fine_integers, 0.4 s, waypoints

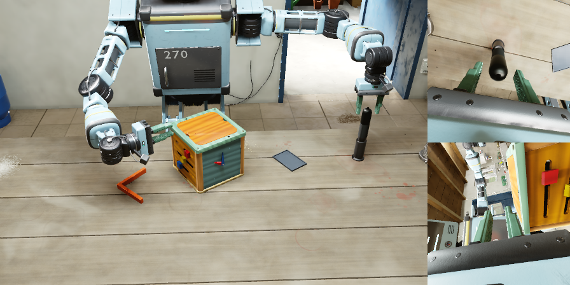R 512 -62 242, -52 85 1, -1 1 -100, 24. L 382 658 219, 1 0 -100, 0 -100 0, 58. Base. Camera 1756 80 1049, -82 1 -57, 2 100 -2
51223,-6188,24236,-15173,-4284,4360,2390,38224,65834,21878,-31406,0,-178,5839,0,0,0

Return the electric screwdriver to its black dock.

51232,-6191,24233,-15107,-4231,4379,2390,38194,65816,27391,-31430,-47,-149,5839,19,12,0
